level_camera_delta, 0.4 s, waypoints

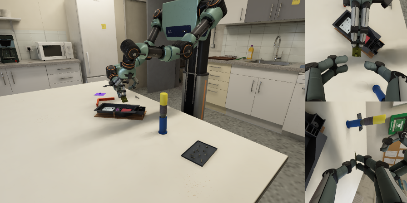R -172 303 914, 42 42 -80, 20 -91 -37, 0, tips 0 -8 145, 12 8 146, -12 8 147. L -146 255 860, -20 91 37, 88 0 48, 34, tips 0 26 129, 12 -25 131, -12 -25 131. Base. Camera 1221, 0 35 94, 100 0 0

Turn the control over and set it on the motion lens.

R500500500503504494500t500506497i500497499m500495498 L500500500500500500501t500501500i500500500m500499500 B500500500
